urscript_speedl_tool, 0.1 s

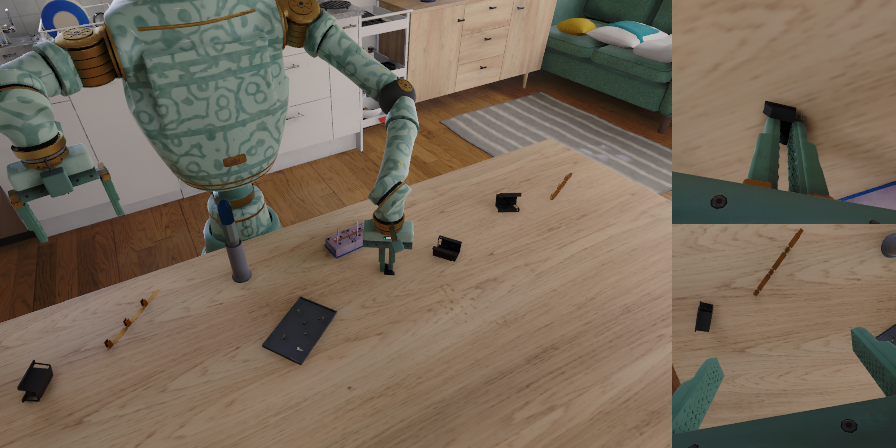R -457 440 582, 0 100 0, 84 0 55, 110. L 85 744 757, -1 100 0, -99 -1 12, 9. Base. Camera 1517, -3 63 78, 100 5 0

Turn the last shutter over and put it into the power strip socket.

speedl(in_tool([0.000, 0.000, 0.000, 0.00, 0.00, 0.00]), a=5) # right
rq_move(0) # right
speedl(in_tool([0.000, 0.000, 0.000, 0.00, 0.00, 0.00]), a=5) # left
rq_move(245) # left
set_base([0.000, 0.000, 0.00])
